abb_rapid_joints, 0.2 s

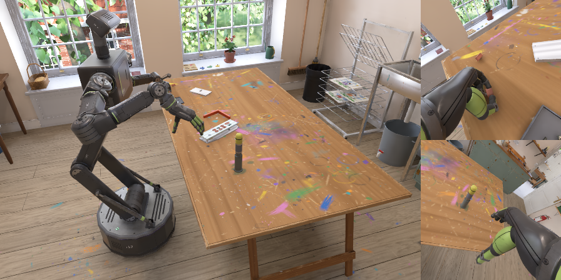R joints 52 82 -37 118 -107 75 -146, 443 -376 322, 0 0 -100, 100 0 0, 96, tips 15 -12 123, 21 106 124, 4 106 125, -13 107 122, -28 104 102. L joints -29 37 44 78 28 -44 58, 220 724 1, 32 -2 -95, -8 -100 0, 7, tips 18 -30 107, 18 -62 108, 7 -44 67, -10 -40 59, -21 -40 54. Torso joints 458. Base. Camera 551 -1463 980, -1 84 -55, 100 -1 -3
T_ROB_R: MoveAbsJ [52.1,82.0,-36.7,117.9,-107.3,75.1,-146.2], vmax, fine, tool0;
T_ROB_R: g_MoveTo 96.0;
T_ROB_R: Set_thumb [15.0,-12.0,123.1];
T_ROB_R: Set_index [21.1,105.6,124.2];
T_ROB_R: Set_middle [4.0,106.2,125.3];
T_ROB_R: Set_ring [-12.5,106.7,121.6];
T_ROB_R: Set_little [-28.1,104.4,102.2];
T_ROB_L: MoveAbsJ [-29.4,36.8,44.0,77.8,27.9,-44.3,58.0], vmax, fine, tool0;
T_ROB_L: g_MoveTo 7.4;
T_ROB_L: Set_thumb [17.8,-30.2,106.8];
T_ROB_L: Set_index [17.8,-61.7,108.2];
T_ROB_L: Set_middle [6.5,-43.5,66.7];
T_ROB_L: Set_ring [-9.6,-40.1,59.1];
T_ROB_L: Set_little [-21.3,-40.1,53.8];
Set_torso [457.7];
Set_base [0.0,0.0,0.0];

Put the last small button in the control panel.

T_ROB_L: g_MoveTo 0.0;
T_ROB_L: Set_thumb [17.7,-36.5,103.5];
T_ROB_L: Set_index [19.4,-52.4,103.8];
T_ROB_L: Set_middle [6.5,-43.5,63.7];
T_ROB_L: Set_ring [-9.5,-41.1,57.1];
T_ROB_L: Set_little [-21.2,-40.8,52.5];
Set_base [0.0,0.1,0.0];
